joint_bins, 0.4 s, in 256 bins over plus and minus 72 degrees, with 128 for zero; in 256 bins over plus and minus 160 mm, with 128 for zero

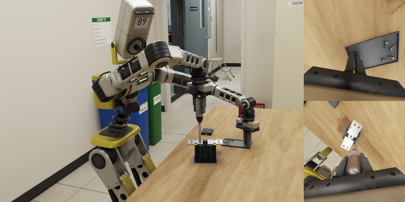R joints 121 9 -109 98 -61 74 19, 377 23 259, 0 0 -100, 87 -49 0, 35. L joints 66 35 -79 59 -105 78 -95, 548 282 21, 0 0 -100, -87 49 0, 6. Torso joints 400. Base. Camera 789 -1313 667, -42 87 -25, 90 42 -6

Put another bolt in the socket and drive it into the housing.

128 128 128 128 128 128 128 50 128 128 128 132 127 128 131 18 128 128 128 128
